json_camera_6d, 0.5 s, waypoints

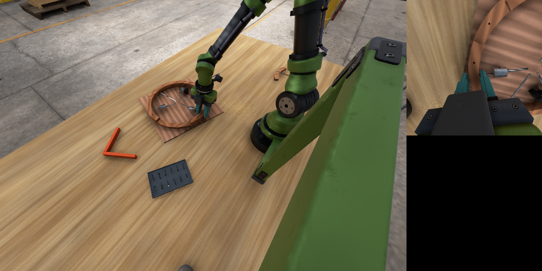R -2 -106 661, -5 57 82, -85 -46 27, 28. Camera 534, 0 -55 -83
{"arm": {"position": [-0.002, -0.106, 0.661], "rotation": [-0.529, 0.680, -0.507, -0.847, -0.457, 0.271], "gripper": 0.028}}

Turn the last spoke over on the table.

{"arm": {"position": [0.001, -0.115, 0.656], "rotation": [-0.530, 0.680, -0.506, -0.846, -0.459, 0.271], "gripper": 0.038}}
